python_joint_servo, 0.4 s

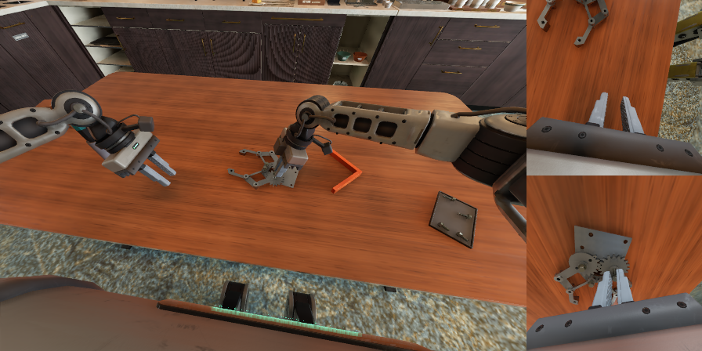R joints 79 18 -95 81 -87 67 137, 462 11 814, -7 30 -95, -97 -23 0, 10. L joints 25 77 -31 112 -80 78 -64, 360 302 863, 0 -43 -90, -100 0 0, 24. Torso joints 366. Base. Head 8 52. Camera 114 10 1232, 61 8 -79, 14 -99 0
right.servo_j([1.378, 0.319, -1.651, 1.411, -1.526, 1.168, 2.389])
right.gripper.move(0.010)
left.servo_j([0.441, 1.352, -0.545, 1.963, -1.397, 1.357, -1.118])
left.gripper.move(0.024)
torso.move(0.366)
base.move(0.000, 0.000, 0.000)
head.move(0.138, 0.908)

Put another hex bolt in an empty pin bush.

right.servo_j([1.373, 0.317, -1.653, 1.407, -1.530, 1.163, 2.387])
right.gripper.move(0.000)
head.move(0.138, 0.907)
